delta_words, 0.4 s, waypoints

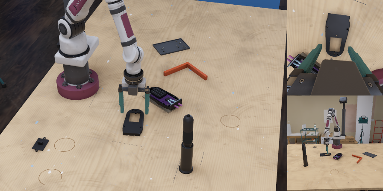R -44 1112 1380, 0 100 0, -100 0 9, 80. Camera 1160, -1 60 80, 100 1 0

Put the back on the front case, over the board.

R down 31 away 5 cw 1
